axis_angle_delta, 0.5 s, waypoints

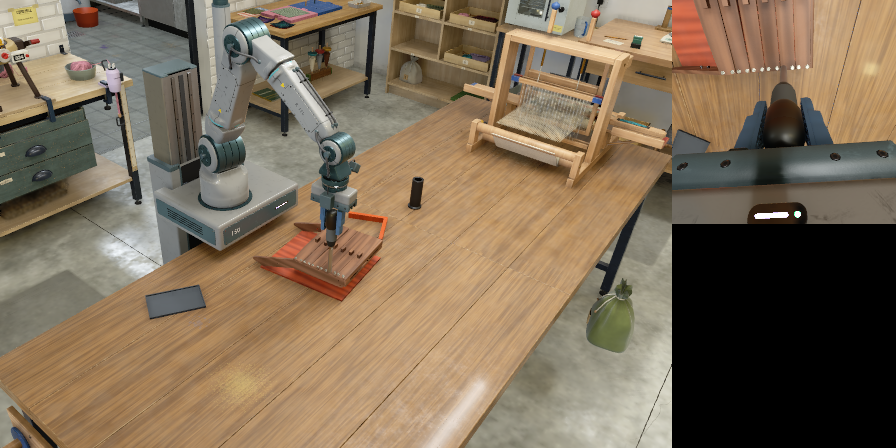R 490 -20 987, 1 -4 -100, 99 14 0, 34. Base. Camera 1274 -1060 1863, -50 67 -55, 78 62 4

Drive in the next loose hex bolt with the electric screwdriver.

position: -0.1 0.0 -0.5; rotation: -0.53 -0.81 -0.25 0.3; gripper: 2.4
base: 0.0 0.0 0.0
